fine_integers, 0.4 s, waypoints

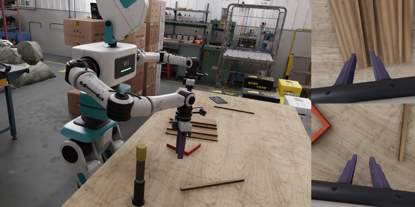R 489 -121 85, 0 -1 -100, 47 -88 1, 34. L 381 390 135, 0 1 -100, 20 -98 -1, 38. Base. Camera 727 -1096 678, -33 88 -35, 92 38 7
48913,-12076,8483,30424,7553,-18,3390,38142,39025,13496,-31192,-3162,7,3782,0,0,0

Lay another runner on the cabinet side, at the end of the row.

49672,-10067,7454,29564,10492,30,3390,38136,39014,13500,-31200,-3152,13,3782,-6,3,0
